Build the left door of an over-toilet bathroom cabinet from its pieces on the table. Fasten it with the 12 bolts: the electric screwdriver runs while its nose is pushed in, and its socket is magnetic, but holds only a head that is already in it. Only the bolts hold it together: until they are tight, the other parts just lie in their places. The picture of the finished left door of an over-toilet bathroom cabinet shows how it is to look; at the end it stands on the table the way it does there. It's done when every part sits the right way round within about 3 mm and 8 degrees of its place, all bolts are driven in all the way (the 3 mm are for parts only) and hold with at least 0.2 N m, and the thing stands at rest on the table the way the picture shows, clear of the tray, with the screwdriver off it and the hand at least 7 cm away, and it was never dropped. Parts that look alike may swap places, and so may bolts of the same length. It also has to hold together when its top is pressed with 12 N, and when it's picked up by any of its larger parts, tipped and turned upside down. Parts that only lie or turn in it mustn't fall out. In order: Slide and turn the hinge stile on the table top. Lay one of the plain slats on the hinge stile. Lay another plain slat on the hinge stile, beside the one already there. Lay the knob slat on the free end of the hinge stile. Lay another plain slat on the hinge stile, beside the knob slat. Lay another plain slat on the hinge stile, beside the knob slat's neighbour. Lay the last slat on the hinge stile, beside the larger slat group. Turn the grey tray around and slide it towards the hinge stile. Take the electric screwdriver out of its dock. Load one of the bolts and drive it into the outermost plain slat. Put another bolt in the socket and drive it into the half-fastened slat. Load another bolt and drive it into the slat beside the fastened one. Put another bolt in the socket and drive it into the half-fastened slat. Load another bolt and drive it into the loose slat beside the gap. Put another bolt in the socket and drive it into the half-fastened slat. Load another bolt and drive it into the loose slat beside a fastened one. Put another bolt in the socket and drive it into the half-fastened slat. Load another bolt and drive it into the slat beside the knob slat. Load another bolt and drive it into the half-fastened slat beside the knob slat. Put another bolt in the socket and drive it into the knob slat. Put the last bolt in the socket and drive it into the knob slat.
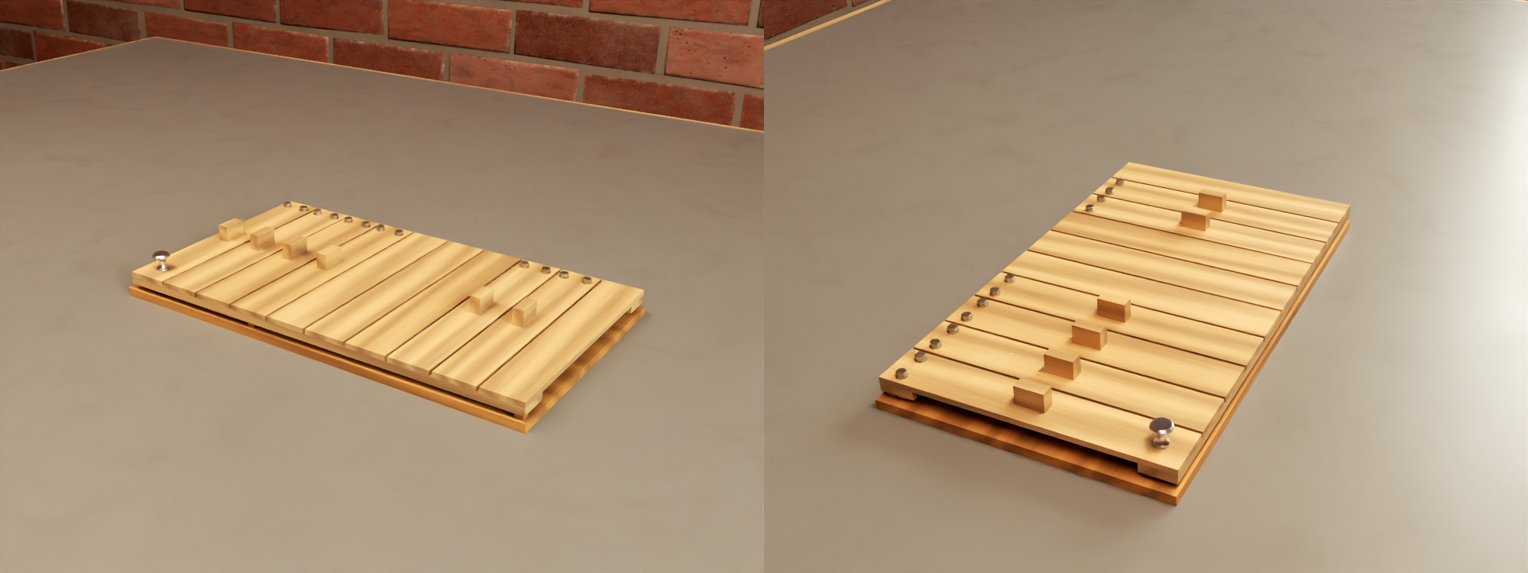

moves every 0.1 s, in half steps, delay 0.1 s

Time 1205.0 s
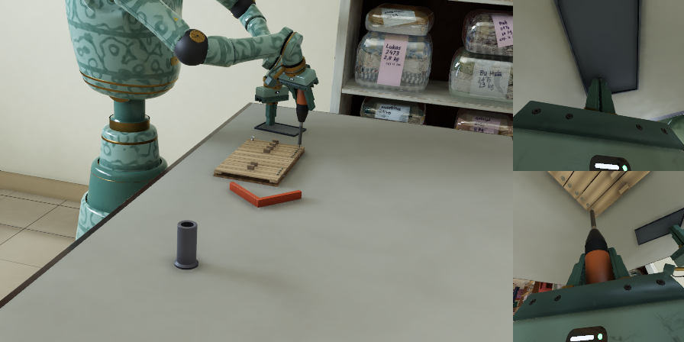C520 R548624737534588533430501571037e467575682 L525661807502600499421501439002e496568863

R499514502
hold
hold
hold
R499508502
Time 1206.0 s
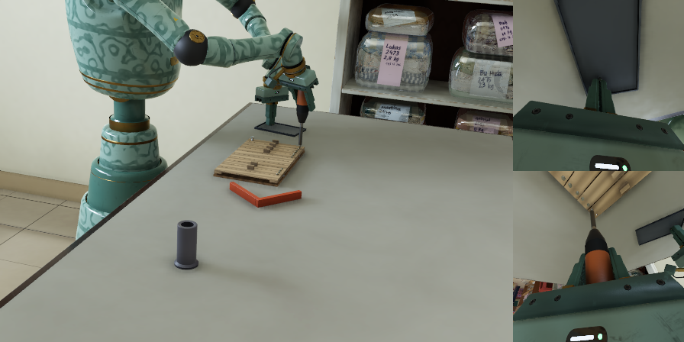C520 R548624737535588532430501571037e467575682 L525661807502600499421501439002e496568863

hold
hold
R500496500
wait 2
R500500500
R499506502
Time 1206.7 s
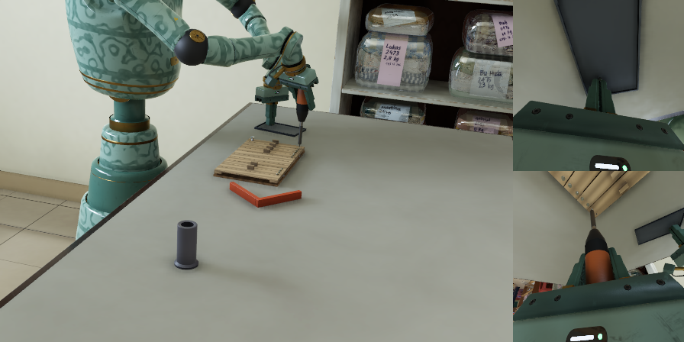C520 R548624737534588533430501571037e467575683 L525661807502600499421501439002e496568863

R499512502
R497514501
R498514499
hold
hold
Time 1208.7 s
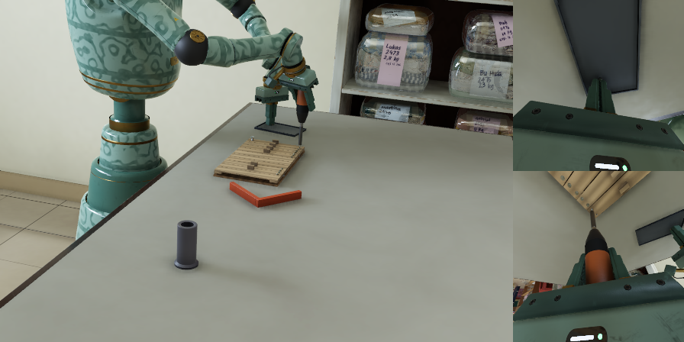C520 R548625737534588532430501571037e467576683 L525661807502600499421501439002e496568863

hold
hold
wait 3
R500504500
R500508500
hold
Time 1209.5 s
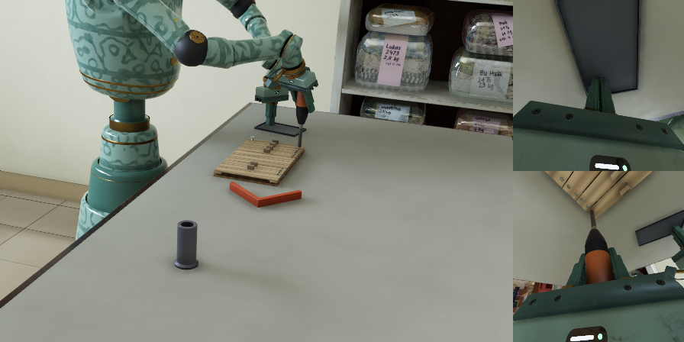C520 R548626737534588533430501571037e467576684 L525661807502600499421501439002e496568863

hold
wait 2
R499506502e491518513 L499502502
R499508502 L497490501
R497510501 L496474499
L497456486496500499500
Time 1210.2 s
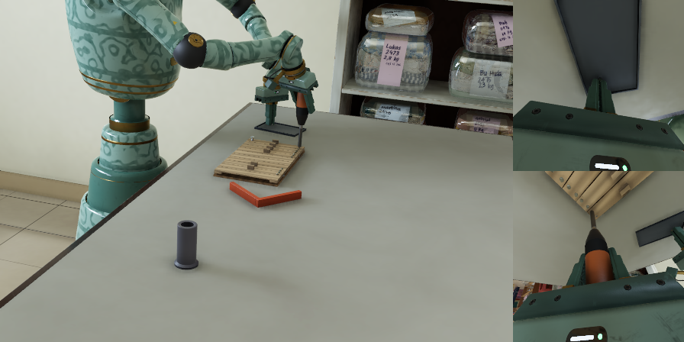C520 R548626737534588532430501571037e466578685 L525659807502600500421501439002e496567864

R498508499 L495448471491500499500
R500510500 L494460443482498498500
L493480412472496499500
R499510502 L496492392466494497500
L497496388464494496500
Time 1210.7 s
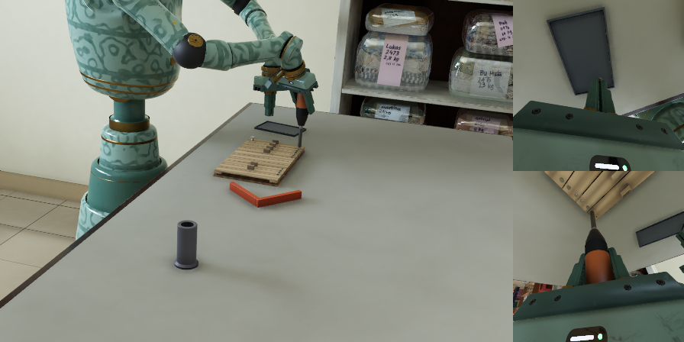C520 R548627737534588532430501571037e466578685 L523650792503599484422492438002e497568862

R497510501 L497492388464494496500
L497490388464494496500
L499490387464494496500
R500510500 L502494387464494496500
L503494390464494496500
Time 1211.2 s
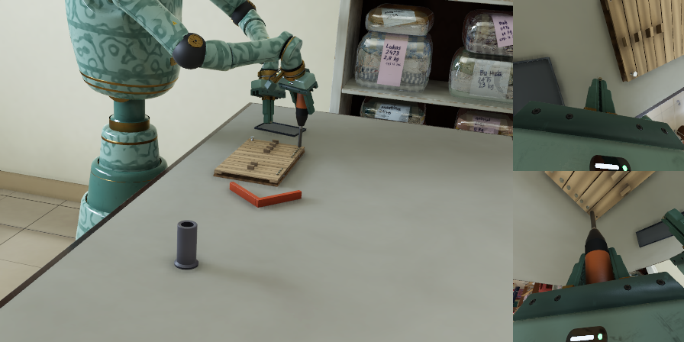C520 R548627737535588532430502571037e466578685 L522648765507590457425477438002e497575854

L503494397467494495500
L501508425474496495500
L501526455483498496500
R497510501 L499534480
L497530493
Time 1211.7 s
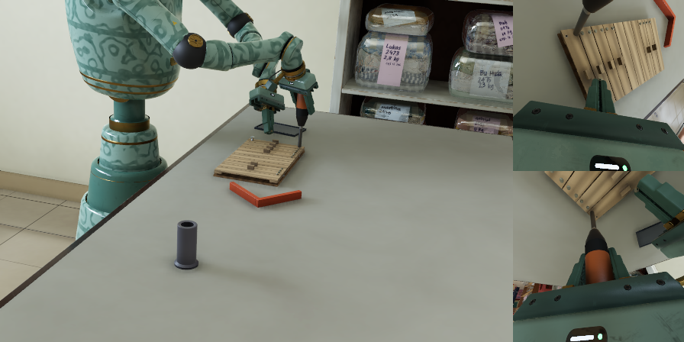C520 R548627737534588532430501571037e466578685 L523651741512576436426463443002e494584841

L501524498498498499500
L501518498
R500512500 L501516498
hold
hold
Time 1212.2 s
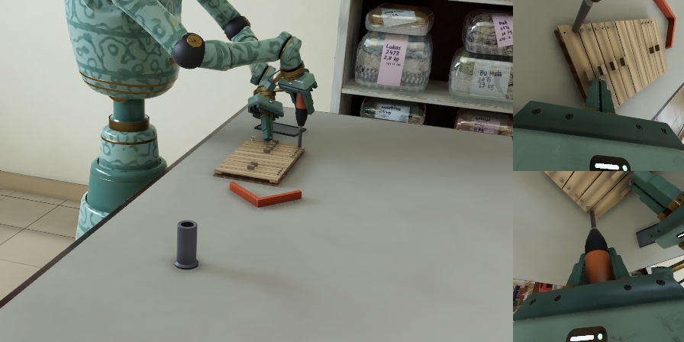C520 R548627737535588532430502571037e466578685 L522653741513574435426463443002e493585841

hold
hold
R500512500
hold
hold
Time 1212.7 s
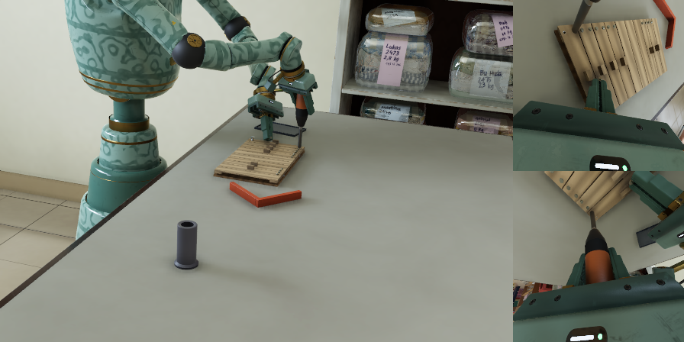C520 R548627737535588532430502571037e466578686 L522653741513574435426463443002e493585841

hold
hold
hold
hold
hold
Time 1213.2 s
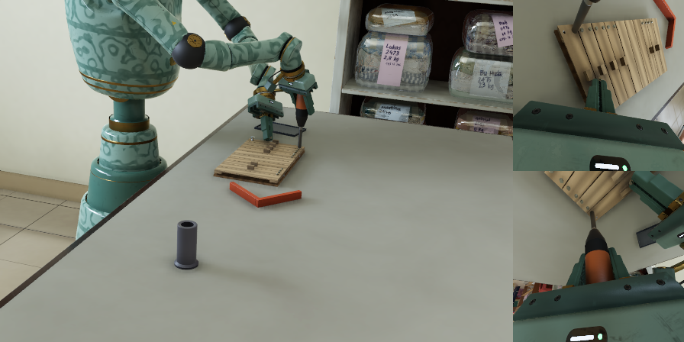C520 R548628737535588532430502571037e466578686 L522653741513574435426463443002e493585841

hold
R500512500
hold
hold
hold
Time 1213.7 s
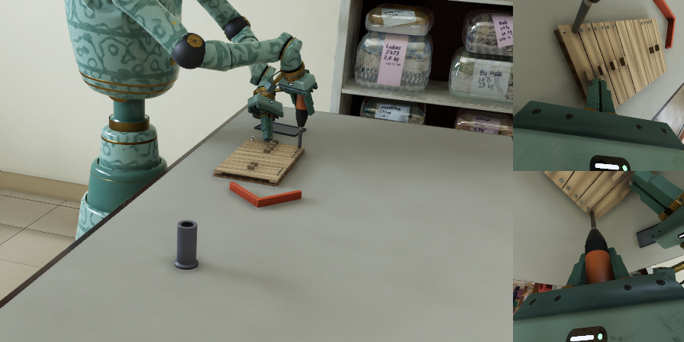C520 R548628737535588532430502571037e466578686 L522653740513574434426463443002e493585841

hold
hold
R500512500
hold
hold
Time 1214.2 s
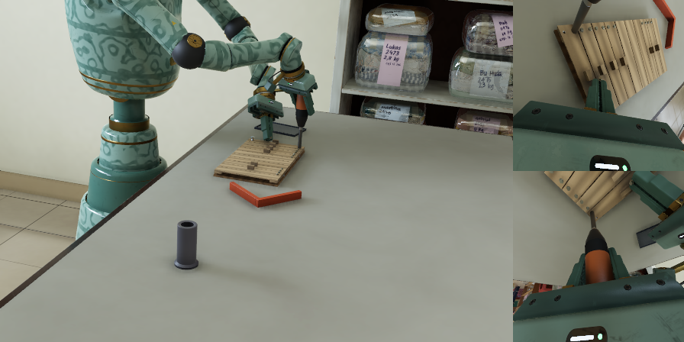C520 R548628737535588532430502571037e466578686 L522653740513574434426463443002e493585841

hold
hold
hold
R500512500
hold
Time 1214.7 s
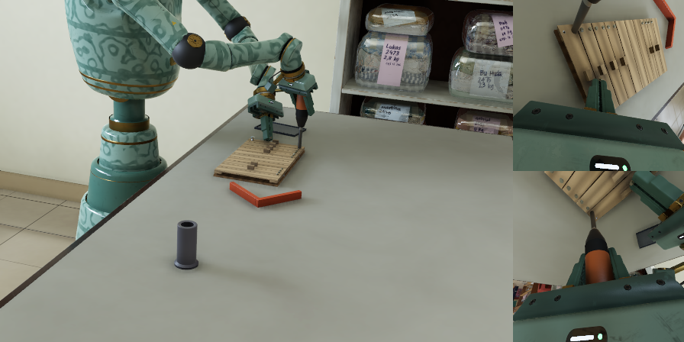C520 R548628737535588532430502571037e466578686 L522653740513574435426463443002e493585841

hold
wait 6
R500506500
R500498500
R500494500
R500492500
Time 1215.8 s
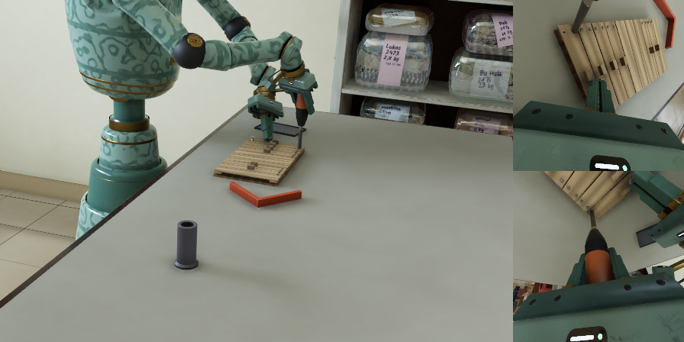C520 R548627737535588532430502571037e466578685 L522653740513574434426463443002e493585841

R500488500
R499484502
R500488500
R501496498
hold
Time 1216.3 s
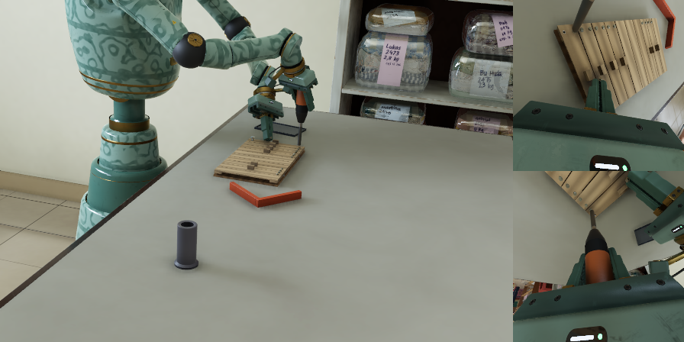C520 R548625738534588533430501571037e466578685 L522653740513574434426463443002e493585841

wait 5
R501490498 L500510500
R503474499502500501500 L499500502
R499468504507500507500 L499486502
R495474511513500513500 L499470504
R492482516518502519500 L497466515503498495500
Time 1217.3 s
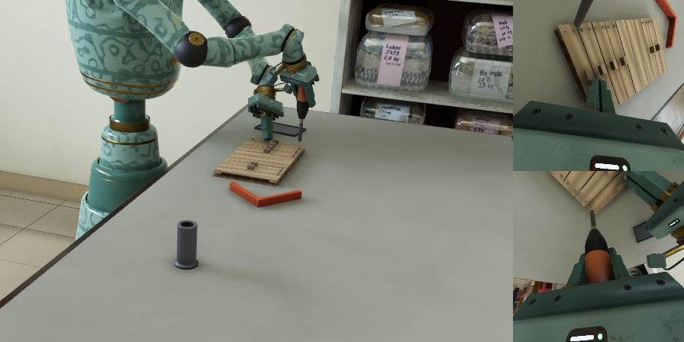C520 R548621738532588535430498571037e467576684 L522652740513575435427463443002e493585841

R489488517524502523500 L496474531505496489500
R488488518525502524500 L494486542506496483500
R490484520526500526500 L495494547509494479500
R490484520526500526500 L496502550509492479500
R490486520526502526500 L495506552507492478500
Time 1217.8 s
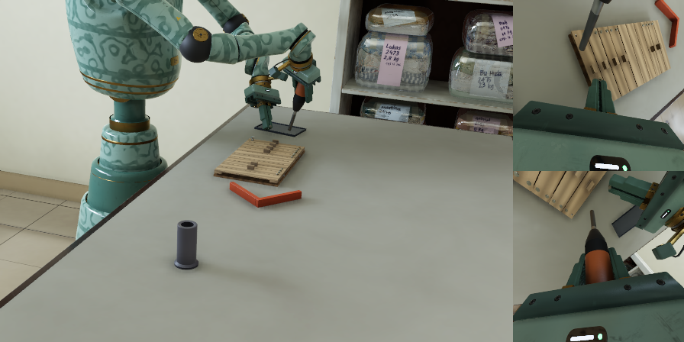C520 R546617742515584553434468568037e471573688 L522647749524576440425475439002e490584850

R491486518526502526500 L493504548507492478500
R492486519527502525500 L496500543509492479500
R490492520524502523500 L499500538508494481500
R486500522518502519500 L500500533505496484500
R482510524511500512500 L499500528505496489500
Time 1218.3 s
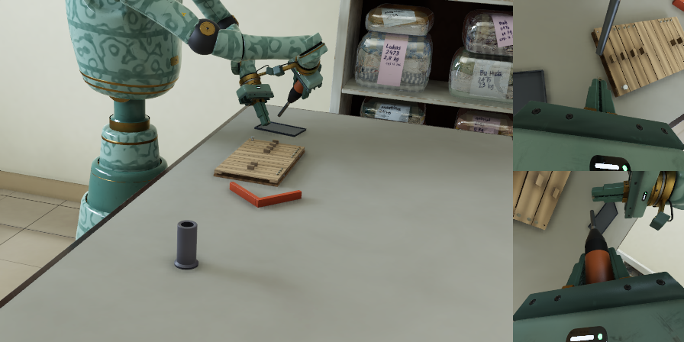C520 R543615748498570572446439558037e475570694 L522647761542574447426493433002e481587859

R481518521506500506500 L499498521504496491500
R486518515 L498498513
R494508506 L498500506
L499500502501500498500
L500500500
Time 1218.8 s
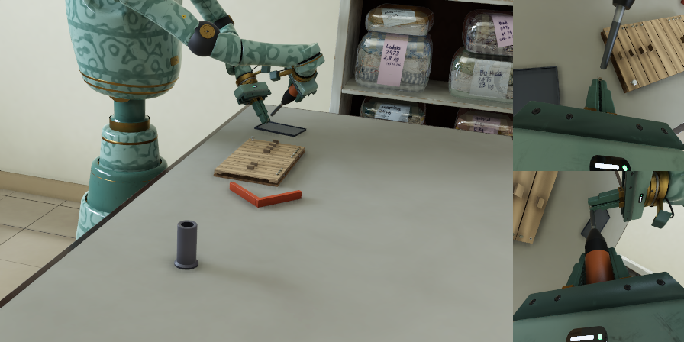C520 R540618752494565575450433554037e474572697 L522647766548572450428500431002e478587862

hold
hold
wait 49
L501492498
L506484494
L508480491
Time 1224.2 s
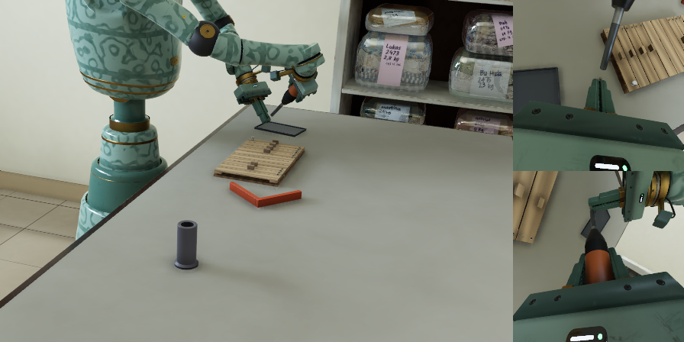C520 R540618752494565575450433554037e474572697 L522646766548572450428501431002e478587862

L507482490
L504484493
L504486493
L507488493
L509486489
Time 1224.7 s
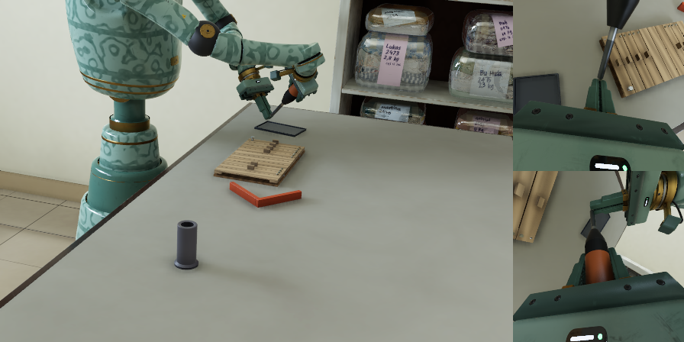C520 R541618752494566575450433555037e474571697 L524642764548572451428501431002e480586861

L508486491
L507486493e499504494
hold
L505492496
hold
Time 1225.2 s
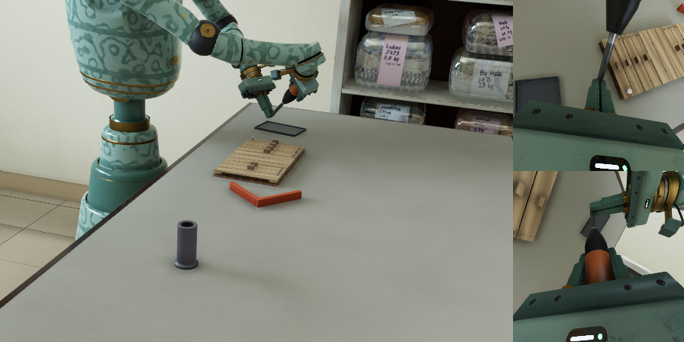C520 R541618752494565575450433554037e474571697 L525641763548573451428501431002e481586860

L501492498
L501492496
hold
L502496497
L500502500
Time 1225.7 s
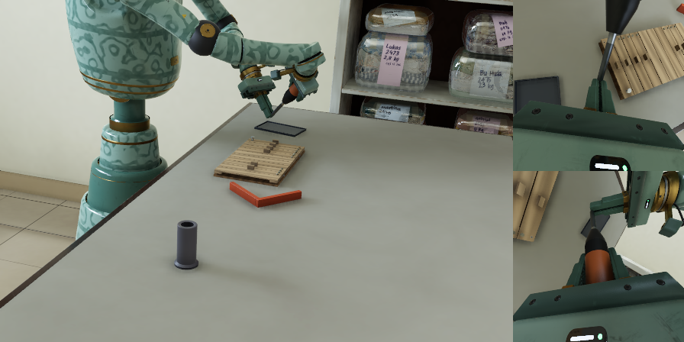C520 R541618752494565575450433554037e474571697 L525641763548573451428501431003e481586860

L498504503
L497504505
L497504505
hold
hold
